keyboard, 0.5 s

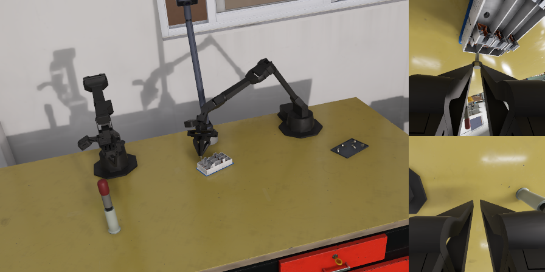R -453 907 1457, 0 100 0, 27 0 -96, 9. L -122 1021 1666, -20 77 -60, 81 -22 -55, 10. Camera 1095, -5 49 87, 99 10 0

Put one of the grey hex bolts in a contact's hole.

L> f18 x10
